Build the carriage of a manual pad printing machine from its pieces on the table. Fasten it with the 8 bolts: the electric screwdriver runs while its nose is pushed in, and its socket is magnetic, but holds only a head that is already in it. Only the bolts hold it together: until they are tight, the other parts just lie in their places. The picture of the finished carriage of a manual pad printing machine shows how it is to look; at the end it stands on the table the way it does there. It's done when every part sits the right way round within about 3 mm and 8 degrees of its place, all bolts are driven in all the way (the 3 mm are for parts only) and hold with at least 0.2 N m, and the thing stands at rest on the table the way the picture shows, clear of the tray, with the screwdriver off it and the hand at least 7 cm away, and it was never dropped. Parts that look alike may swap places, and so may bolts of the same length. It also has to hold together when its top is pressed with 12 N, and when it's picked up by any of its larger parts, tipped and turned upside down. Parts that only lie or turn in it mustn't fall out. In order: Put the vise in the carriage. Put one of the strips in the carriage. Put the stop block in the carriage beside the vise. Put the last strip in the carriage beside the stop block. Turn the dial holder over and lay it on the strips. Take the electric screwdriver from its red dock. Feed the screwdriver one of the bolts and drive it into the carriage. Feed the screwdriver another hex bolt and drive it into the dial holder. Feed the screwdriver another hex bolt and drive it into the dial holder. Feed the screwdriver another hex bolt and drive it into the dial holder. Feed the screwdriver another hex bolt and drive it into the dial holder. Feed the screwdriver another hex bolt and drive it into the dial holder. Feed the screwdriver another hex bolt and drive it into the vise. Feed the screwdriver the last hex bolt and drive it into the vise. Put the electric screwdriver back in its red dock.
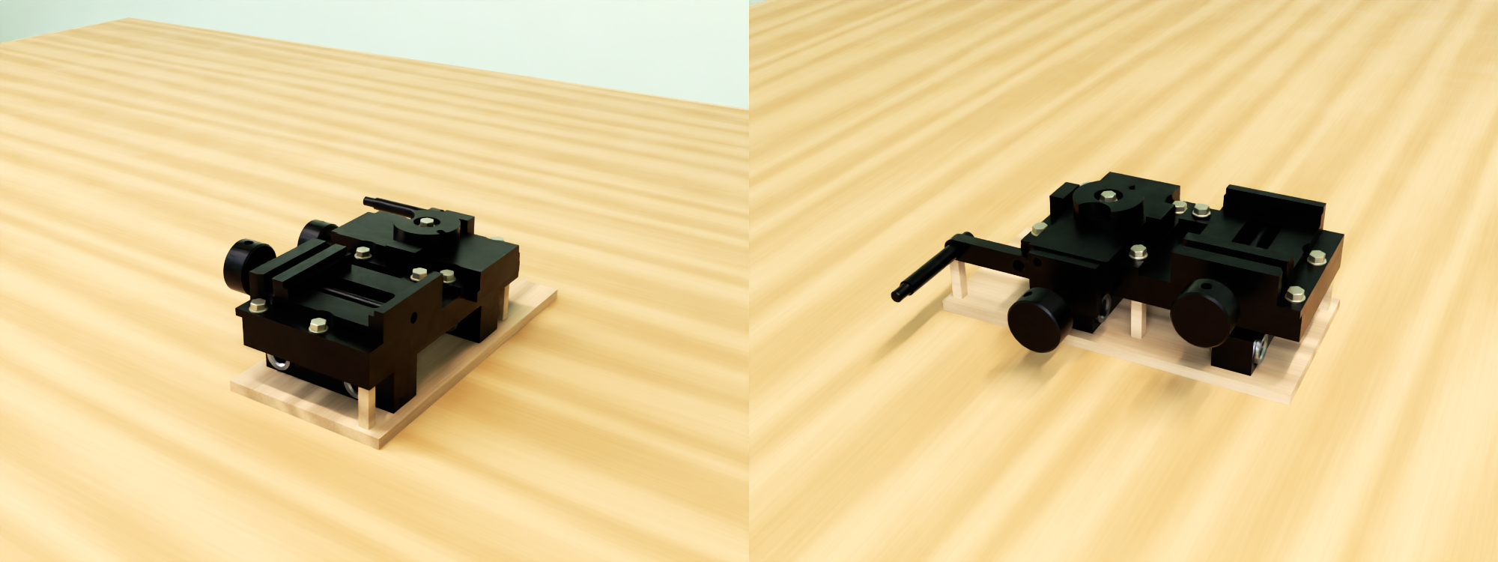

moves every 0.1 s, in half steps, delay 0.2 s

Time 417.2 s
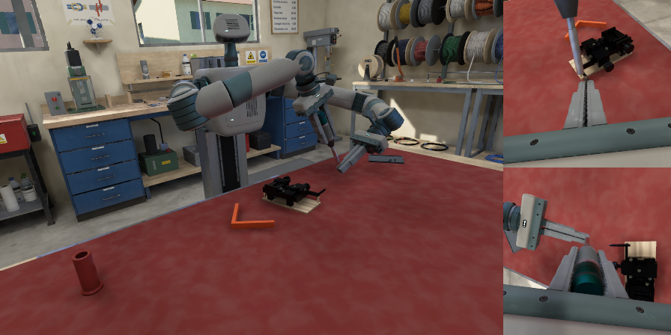C520 R558567483538591518426541447034e453530455 L569597490424556466459500591003e626557598

R499510509 L498496501
R496504508
L498494501
R499498504
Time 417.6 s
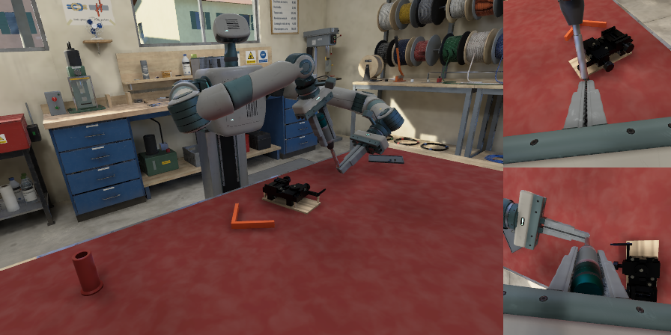C520 R558569485538591518426541447034e453531455 L570598490424556466459500591003e626557598

R503498501
R506498498
R503500497502500499500
R498502494
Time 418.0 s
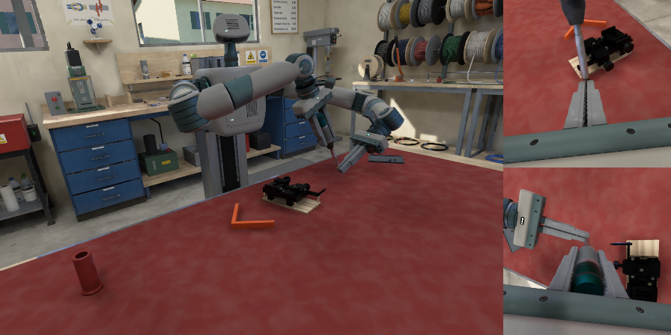C520 R558569485538591518426541447034e453531455 L570598490425556466459500591003e626556598

R494502496
R492502501
R491502505
R495500508
